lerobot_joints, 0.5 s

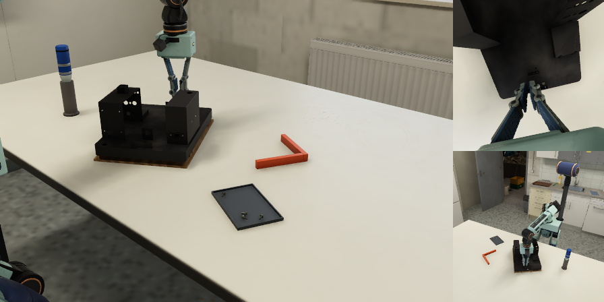R joints -29 62 -48 70 46 66 126, 652 39 77, 2 0 -100, -55 84 -1, 8. Torso joints 306. Base. Camera -203 -953 514, 66 62 -42, 69 -73 0
{"j1.pos": -28.7, "j2.pos": 61.6, "j3.pos": -48.2, "j4.pos": 70.2, "j5.pos": 45.7, "j6.pos": 66.3, "j7.pos": 125.7, "grip.pos": 6, "t1.pos": 305.9, "forward.pos": 0.0, "left.pos": 0.0, "turn_left.pos": 0.0}

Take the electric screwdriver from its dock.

{"j1.pos": -32.5, "j2.pos": 53.9, "j3.pos": -46.7, "j4.pos": 73.8, "j5.pos": 39.8, "j6.pos": 68.1, "j7.pos": 111.4, "grip.pos": 14, "t1.pos": 305.9, "forward.pos": 0.0, "left.pos": -0.2, "turn_left.pos": 0.0}
